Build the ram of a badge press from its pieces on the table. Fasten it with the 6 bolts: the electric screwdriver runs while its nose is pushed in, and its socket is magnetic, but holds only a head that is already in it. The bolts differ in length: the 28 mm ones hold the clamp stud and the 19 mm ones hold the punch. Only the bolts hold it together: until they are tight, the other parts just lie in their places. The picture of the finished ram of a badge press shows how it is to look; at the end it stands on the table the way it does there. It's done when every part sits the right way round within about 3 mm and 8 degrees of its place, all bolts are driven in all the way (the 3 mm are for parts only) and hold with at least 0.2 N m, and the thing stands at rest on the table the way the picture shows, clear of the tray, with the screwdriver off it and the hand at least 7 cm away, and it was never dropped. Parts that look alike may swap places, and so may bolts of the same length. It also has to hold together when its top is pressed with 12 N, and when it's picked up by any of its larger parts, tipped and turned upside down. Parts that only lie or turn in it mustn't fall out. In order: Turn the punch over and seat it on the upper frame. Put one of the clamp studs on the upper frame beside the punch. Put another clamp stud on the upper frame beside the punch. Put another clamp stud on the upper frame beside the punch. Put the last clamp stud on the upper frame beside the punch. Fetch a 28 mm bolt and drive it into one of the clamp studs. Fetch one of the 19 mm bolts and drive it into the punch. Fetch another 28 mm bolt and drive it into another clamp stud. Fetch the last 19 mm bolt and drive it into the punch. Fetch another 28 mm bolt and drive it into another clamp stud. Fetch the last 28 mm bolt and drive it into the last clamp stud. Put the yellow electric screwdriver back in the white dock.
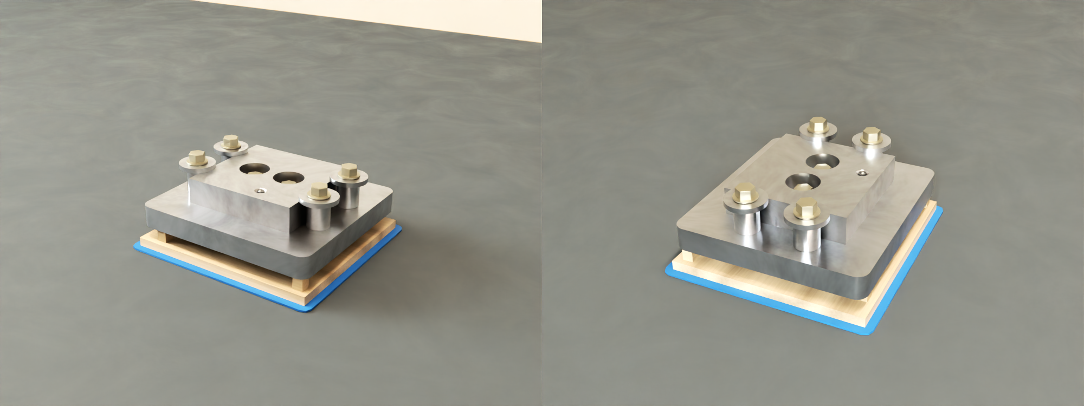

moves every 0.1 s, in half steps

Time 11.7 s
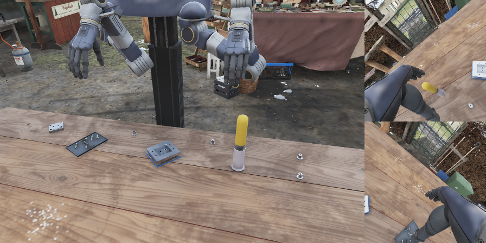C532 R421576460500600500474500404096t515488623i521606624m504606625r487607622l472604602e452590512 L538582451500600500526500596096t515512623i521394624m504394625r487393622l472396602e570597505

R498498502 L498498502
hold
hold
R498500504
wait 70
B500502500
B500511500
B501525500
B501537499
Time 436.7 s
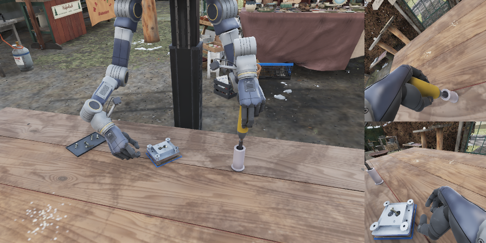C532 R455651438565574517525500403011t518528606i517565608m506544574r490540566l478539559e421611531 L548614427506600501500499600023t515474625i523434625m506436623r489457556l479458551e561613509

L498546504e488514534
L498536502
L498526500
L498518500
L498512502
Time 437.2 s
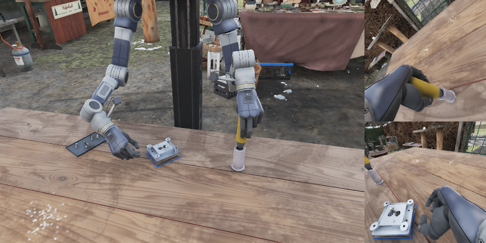C532 R455651438565574517525500403011t518528606i517565608m506544574r490540566l478539559e421611531 L548625427506600501500499600023t515474625i523434625m506436623r489457556l479458551e558616516

L498510502
L500506504
hold
L500498504
hold
hold
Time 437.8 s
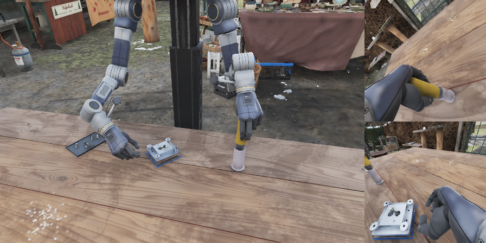C532 R455651438565574517525500403011t518528606i517565608m506544574r490540566l478539559e421611531 L548627427506600500500500600023t516474625i523434625m507436623r489457556l479458551e557616517

Li498514495
Lt501475492
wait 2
Lt502474491m499513494
hold
Lt501473491
L500498502i499515495m500513493
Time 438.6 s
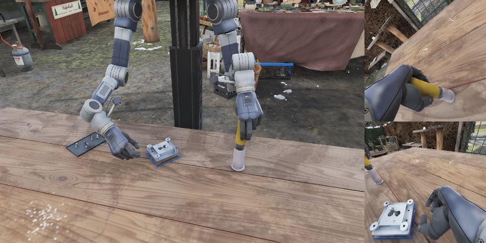C532 R455651438565574517525500403011t518528606i517565608m506544574r490540566l478539559e421611531 L548627427506600500500500600023t516473625i522434625m506436623r489457556l479458551e557616518

L500502502t501482495i499510497m500509496
L498502502t500496499i500502499m500502499
Lt500501500i499499500m499499500
Lt500502500i499498500m500498500
L500498502t500503500i499497500m500496500
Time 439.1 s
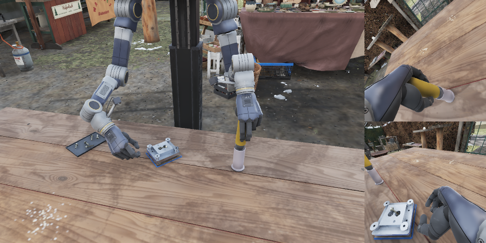C532 R455651438565574517525500403011t518528606i517565608m506544574r490540566l478539559e421611531 L548627427506600501500499600028t516476625i522431625m506434623r489457556l479458551e557617518

Lt500505500i500496500m500495500
Lt499506499i501494500m500494501r500501502l500502504
Lt499504500i501496501m500495502r501502506l500501503
Li501498500m500496502r501501505l500500504
Li501500500r500501506l500501505
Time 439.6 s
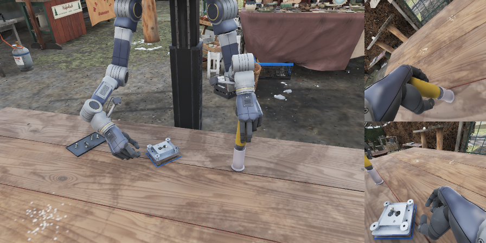C532 R455651438565574517525500403011t518528606i517565608m506544574r490540566l478539559e421611531 L548627427506600501500499600040t515481625i523426625m506427625r490459561l479459555e557616518

Lt500505500i501495500m500493501r500501505
Lt500507500i500492500m500492500l500501503
Li500493500m500493500
Lr500500501l500500501
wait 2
Lt500503500i500498500m500497500
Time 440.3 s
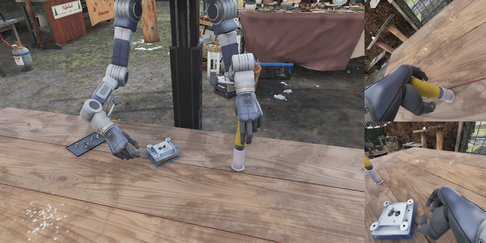C532 R455651438565574517525500403011t518528606i517565608m506544574r490540566l478539559e421611531 L548627427506600501500499600055t515488625i524418625m506418625r490460566l479461560e557616518

L498498504
Li500498500m500498500
hold
L498490502
L496470500
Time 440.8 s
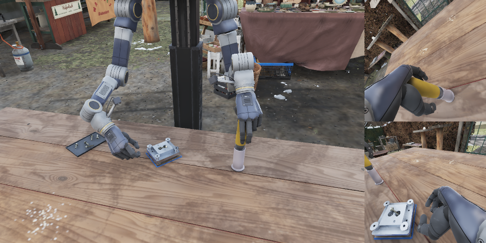C532 R455651438565574517525500403011t518528606i517565608m506544574r490540566l478539559e421611531 L547627427506600501500499600060t515491625i524416625m506416625r490460566l479461560e557616517

L496448500
L498434502
L500426504
L504422504
L504426502e532466446
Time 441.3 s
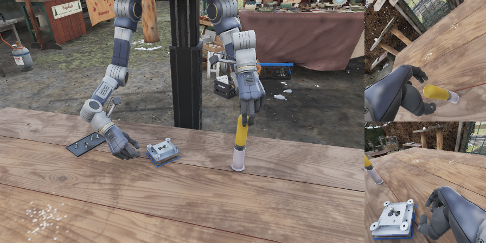C532 R455651438565574517525500403011t518528606i517565608m506544574r490540566l478539559e421611531 L547607427506600500500500600060t515491625i524416625m506416625r490460566l479461560e563611506

L502442502
L500460504
L498478504
hold
hold
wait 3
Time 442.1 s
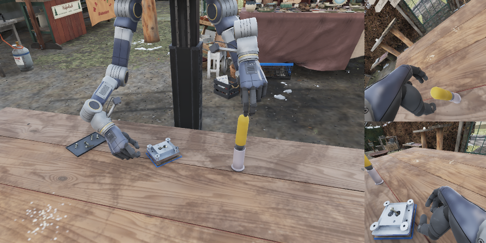C532 R455651438565574517525500403011t518528606i517565608m506544574r490540566l478539559e421611531 L548600427506600501500499600060t515491625i524416625m506416625r490460566l479461560e566607499

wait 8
Rt499502500i500498500
R507496505499502506500t500502499i501497499m500500499r500500499
R515490510499506512500t500503499m500500497r500500497l501501498
R531482521499514522500i500497498
R546478529498522532500i500498499m500500497r500500497l501500497
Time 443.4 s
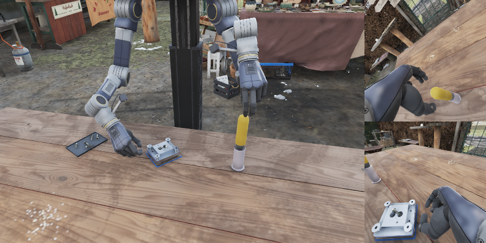C532 R457650439560579514522501402008t517531606i518563607m506544572r490540564l479539558e423614536 L547600427506600501500499600060t515491625i524416625m506416625r490460566l479461560e566607499

R558480532496526539500t500501500m500500497r500500497l500500498
R560484531495526541500t500501500m500500497r500501498l500500498
R554492528494524537500t500502500i500499500m500500497r500501498
R543500523497520529500l500501499
R526506515498512518500i500498500r500501499
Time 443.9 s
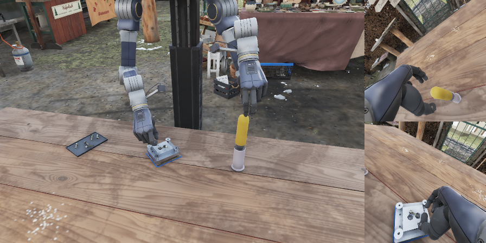C532 R471647446532595500499501400004t518533605i518561606m506544568r490541561l479540555e431618545 L548600428506600501500499600060t515491625i524416625m506416625r490460566l479461560e566607499

R509508507499506510500t500501500
R500506504t500501500
Rt500500501i500501501m500500503r500500502l500499502
Rt500499501
hold
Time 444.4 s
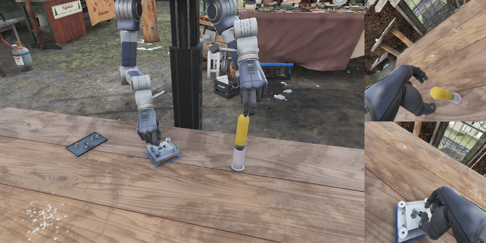C532 R473649447526597499494500400003t518534606i518560607m506543569r490541561l479540556e432618545 L548600427506600501500499600060t515491625i524416625m506416625r490460566l479461560e566607499

Rm500500502r500500502l500500502
Rm500500502
Rm500500502r500500502l500500502
Rm500500502r500500502
Rm500500502l500500501
Rm500500502r500499502l500499501
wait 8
R502502502
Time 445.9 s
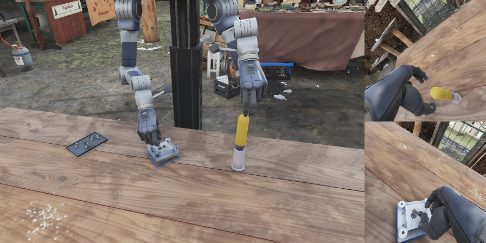C532 R473649447526597499494500400004t518533606i518561607m506543574r490540566l478539559e431618545 L548600427506600501500499600060t515491625i524416625m506416625r490460566l479461560e566607499

R504506502500498500500
R510512501500496500500
R516518500498494500500
R516522500498494500500
R512522503500494500500
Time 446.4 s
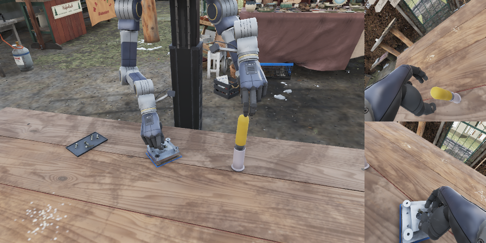C532 R476653447525597500499500400004t518533606i518561607m506543574r490540566l478539559e432618545 L548600427506600501500499600060t515491625i524416625m506416625r490460566l479461560e566607499

R506518503
R502516504
R498512504
R498506504
R498504504
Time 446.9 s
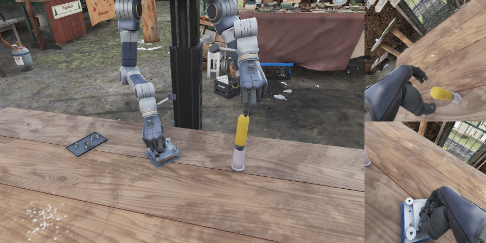C532 R477656447526597500500500400004t518533606i518561607m506543574r490540566l478539559e432618545 L548600428506600501500499600060t515491625i524416625m506416625r490460566l479461560e566607499

R498504502
Rt500501500
Rt500502499i500498499r500500499
Rt500504498i500496498m500500497r500500497l501501498
Rt500505498i501495498
Rt500505499i501496499m500500497r500500497l501501497
Rm500500497r500500497
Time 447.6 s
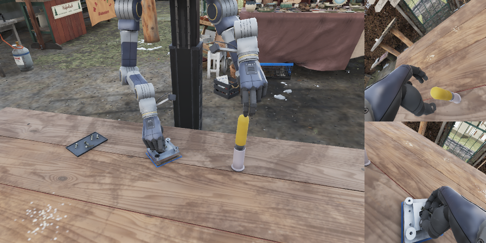C532 R477657447525597500499500400000t518538604i519556605m506543571r490540563l479540557e432618545 L548600427506600501500499600060t515491625i524416625m506416625r490460566l479461560e566607499

R498498504i500498500m500500497l500500498
R500500504t500500501i500500501m500500497r500500497l500500498
Ri500499500m500500497l500500498
Rt500501500m500501498r500501498l500501498
Ri500498500
Rm500501500
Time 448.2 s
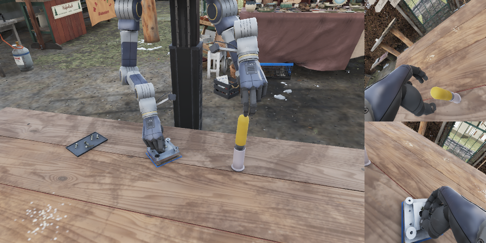C532 R477657448525597500499500400000t518539604i519555606m506544566r490541559l479541553e432618545 L548600427506600501500499600060t515491625i524416625m506416625r490460566l479461560e566607499

Rm500500501r499501500
Rl500500501
hold
Rt500502500r500500501
hold
hold
Ri500498500
hold
hold
R498502502
hold
Ri500498499
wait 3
Rt500503499i500497499r500500499l500500499
Ri501496499m500500499
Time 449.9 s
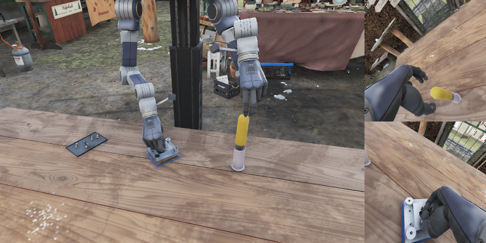C532 R477657447526597500500500400000t518540605i519555606m506544567r490542560l479541554e432618545 L548600427506600501500499600060t515491625i524416625m506416625r490460566l479461560e566607499

Rt501504498i501496498m500501498r500501498l500500498
Ri501495498r500501498l500501498
Rm500501498r500501498
Rm500500498r500501498l500501499
hold
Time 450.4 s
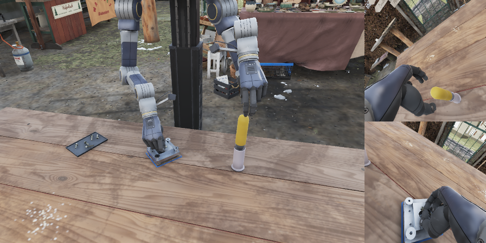C532 R477657447526597500499500400000t518540605i519554607m507545564r490543557l478542552e432618545 L548600427506600501500499600060t515491625i524416625m506416625r490460566l479461560e566607499

Rl500500499
hold
hold
hold
hold
hold
Rt500504499
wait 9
Ri501495497
hold
hold
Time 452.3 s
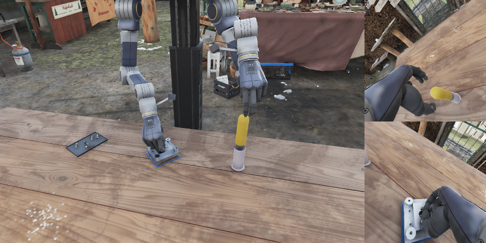C532 R477656447526597500499500400000t518540605i519554607m507545563r490543556l478542551e432618545 L548600427506600501500499600060t515491625i524416625m506416625r490460566l479461560e566607499

Le485504496
Le467510496
Le457512495
Le457510495
Le457510495
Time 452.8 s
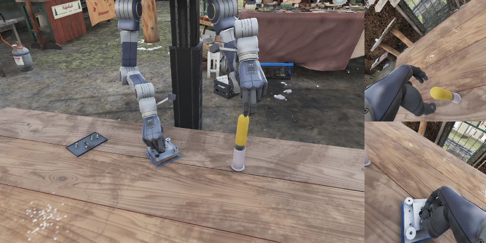C532 R477657447526597500499500400000t518540605i519554607m507545563r490543556l478542551e432618545 L548600427506600501500499600060t515491625i524416625m506416625r490460566l479461560e558609498

Le457508495
Le459506495
hold
hold
hold
hold
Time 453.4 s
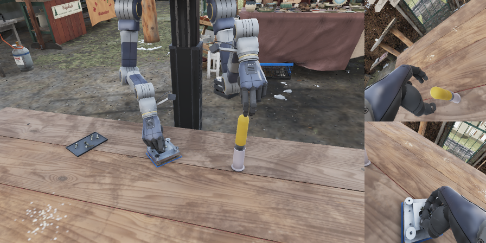C532 R477657447526597500499500400000t518540605i519554607m507545563r490543556l478542551e432618545 L548600428506600501500499600060t515491625i524416625m506416625r490460566l479461560e551610498

hold
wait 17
L500500500500500502500
L500504498500500504500
L500512498498500504500
L500526498497500506500
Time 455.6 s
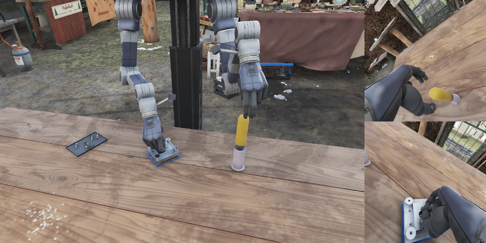C532 R477657447526597500499500400000t518540605i519554607m507545563r490543556l478542551e432618545 L548602427503600500501500600060t515491625i524416625m506416625r490460566l479461560e551611498

L500538498497500508500
L498548496499500508500
L498556498499500506500
L498562500
L498564502
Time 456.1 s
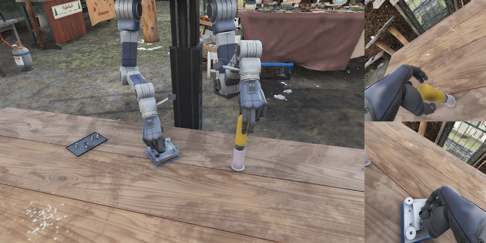C532 R477657447526597500499500400000t518540605i519554607m507545563r490543556l478542551e432618545 L547617426498600499501501600060t515491625i524416625m506416625r490460566l479461560e548616509

L498558502
L498548502
L498536502
L498526502
L498518502
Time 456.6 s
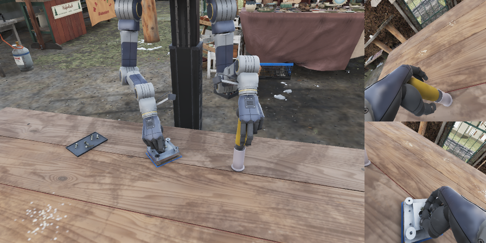C532 R477657447526597500499500400000t518540605i519554607m507545563r490543556l478542551e432618545 L547628426498600499501501600060t515491625i524416625m506416625r490460566l479461560e546618517

L498512502
L498510502
hold
Li500503500m500502500
Lt500495500
Lt500486499i500507500m500506499r500499498l500500498
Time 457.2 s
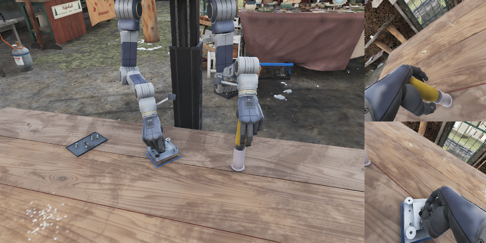C532 R477657448526597500499500400000t518540605i519554607m507545563r490543556l478542551e432618545 L547629425498600498501502600056t515489625i524419625m506417625r490460566l479461560e546618518

Lt501477497i499510499m500510498r500500497
Lt501482497i499508499m500508498r500500497l501500497
Lt501482496i499506499m500506499r500500497l501499497
Lt502477494i500506499m500506499r500500497
Lt502477494r500500497l500500498
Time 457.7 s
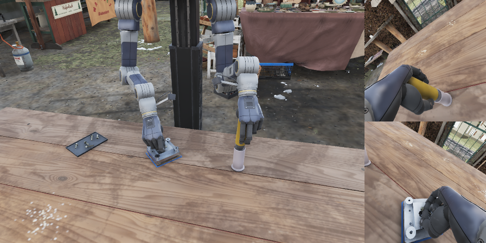C532 R477656448526597500499500400000t518540605i519554607m507545563r490543556l478542551e432618545 L547629426498600499501501600035t515480624i523430624m506429623r490460561l479460555e546618517

Lt503469491i500512498m500512498r500500497l500500498
Lt503469491i499511498m500511498l500500498
Rt501503499 Lt503468490r500499497l500499498
Ll500499498
hold
Lr500499499l500499499
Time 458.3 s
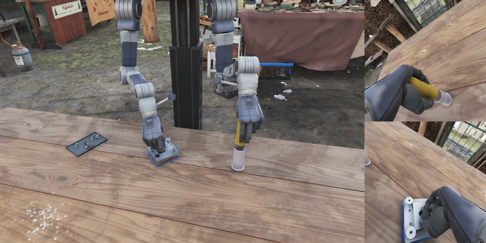C532 R477657448526597500499500400000t518540605i519554607m507545563r490543556l478542551e432618545 L547629426498600500501500600029t515479624i523435624m506436622r490458557l479458551e546618517

Ll500499499
Lr500499499
Lr499499499
hold
hold
hold
hold
Lr500499500
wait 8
Ri501495496
hold
hold
hold
Rt500503500
hold
hold
hold
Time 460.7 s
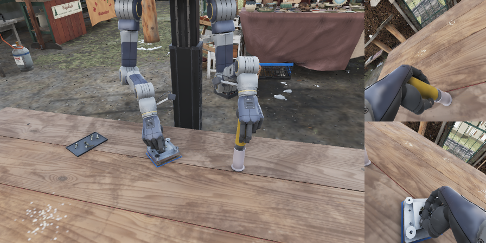C532 R477657448526597500499500400000t518540605i520555606m507545563r490543556l478542551e432618545 L547629426498600500501500600029t515479624i523435624m506436622r490457556l478458551e546618517

hold
hold
hold
hold
hold
hold
hold
hold
hold
hold
hold
Lt504468490
hold
hold
hold
hold
hold
hold
hold
hold
hold
hold
hold
hold
Li500507498
Lm499505498
hold
hold
hold
hold
hold
hold
hold
hold
hold
hold
hold
hold
hold
hold
hold
hold
hold
hold
hold
hold
hold
hold
Li499508498m500504499
hold
hold
hold
hold
hold
hold
hold
hold
hold
hold
hold
hold
hold
hold
hold
hold
Li498508498
hold
hold
hold
hold
hold
Lt503468490
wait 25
Lm501505498
hold
Lt503468490
hold
hold
hold
hold
hold
hold
hold
hold
hold
hold
hold
hold
hold
hold
hold
R502500500 L500502498
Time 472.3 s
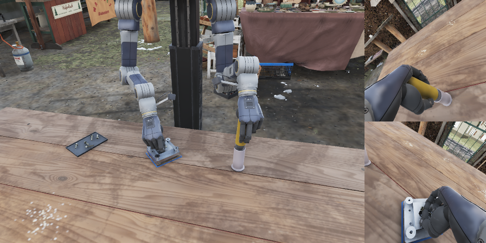C532 R477657448526597500499500400000t518540605i520555606m507545563r490543556l478542551e432618545 L547629426498600500501500600029t515479624i522435624m507436623r490457556l478458551e546618517

R502496500 L502492498
R502486500500500498500i501495497 L502472498m499505498
R502476500t501504499 L504448498
R500470502499498494500 L502426500i500509497
R501470506501496488500i500494496 L498422502t503470490
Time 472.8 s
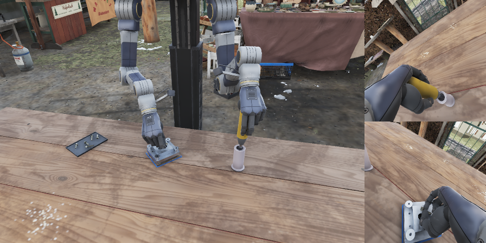C532 R477653447528596500500500400000t518540606i520555607m507545563r490543556l478542551e432618545 L547620425498600500501500600028t515478624i523434625m506435623r490457556l478458551e547617512

R503472506500494480500 L496420502
R504478504501494476500 L496422500
R504484502501494474500i501494497 L494436503500498504500
R504492502501492474500 L495456505503494508500
R502508502499494478500 L493476513508486513500i498511496m500507497
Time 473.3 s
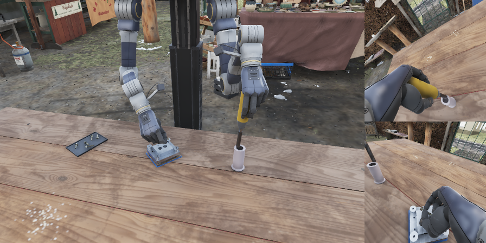C532 R480647448547588504506501400000t519540606i519554607m507545563r490543556l478542551e431618546 L547604426495600501499499600028t515477624i524433624m506434623r490457556l478458551e550612500

R500520502500496484500t500504498 L492492519514478518500
R500526504 L489506525519470526500
R498526502500500496500 L487514528524464531500
R498518500 L489520529526462533500
R496510500 L489522527524464533500
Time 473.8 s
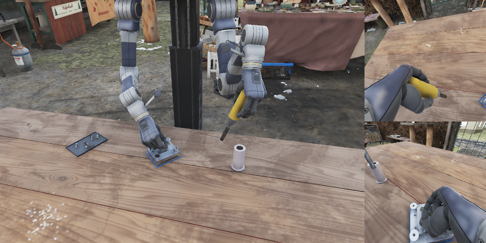C532 R480653448554584505508500400000t518540606i519554607m507545563r490543556l478542551e431618547 L542607433465592515471474592028t515477624i523433624m506434623r490457556l478458551e547611499

R498504500 L489522529524464533500t504472491e500508516
L490522531524462533500e529508527
L490526531526462533500i499512497e540510536
L488528532526462533500e526512537
L486530532526462533500
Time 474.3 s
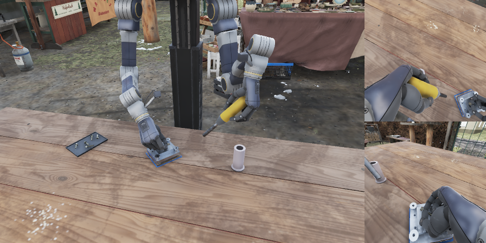C532 R480654447554584504508500400000t518540606i519554607m507545563r490543556l478542551e431618547 L538614441432572515455443569028t515476624i523432624m506434623r490457556l478458551e552614507

L484532532526462533500m500508497
L484534534524462533500i498513496
L486538534524462533500
L484540534524464531500
L482542532524468529500
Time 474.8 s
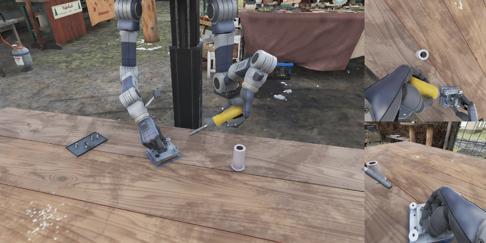C532 R480654447554584504508500400000t518540606i519554607m507545563r490543556l478542551e431618547 L533624449411545501458416536028t515476624i523432624m506434623r490457556l478458551e546619520

L477542525519474524500
L476540517512480519500t503473491
L475534509507488511500
L476526505502494504500
L482516504
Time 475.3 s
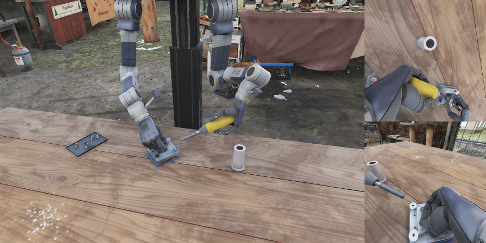C532 R480654447554584504508500400000t518540606i519554607m507545563r490543556l478542551e431618547 L527633451406534492465409523028t515476624i523432624m506434623r490457556l478458551e541620531

L490508501500500500500
L496504500
hold
Ri501494496
L498496504
hold
